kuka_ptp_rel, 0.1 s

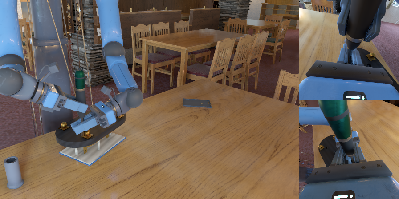R joints 11 12 93 63 -100 102, 525 -106 216, 12 87 -48, 99 -15 -1, 30. L joints -16 21 58 75 -73 84, 524 -126 140, -3 -96 -29, -100 2 1, 14. Torso joints 724. Base. Camera 1291 -403 573, -74 55 -38, 58 81 3

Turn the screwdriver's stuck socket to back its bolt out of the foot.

R: PTP_REL {A1 0.04, A2 0.25, A3 -0.46, A4 0.20, A5 -0.10, A6 0.20}
R: GRIP(0.0)
L: PTP_REL {A1 -0.04, A2 -0.39, A3 0.76, A4 -0.26, A5 0.46, A6 0.99}
L: GRIP(0.0)
